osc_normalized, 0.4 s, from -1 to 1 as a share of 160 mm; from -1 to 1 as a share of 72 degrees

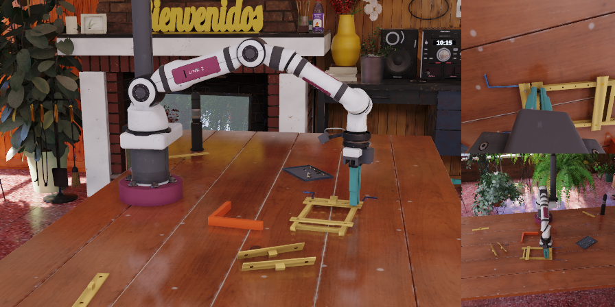R 539 -30 28, 0 0 -100, -31 -95 0, 6. Camera 556 -1611 514, -20 95 -23, 98 20 -1

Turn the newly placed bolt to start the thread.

[-0.001, -0.002, 0.000, -0.002, 0.001, -0.056, 0.90]
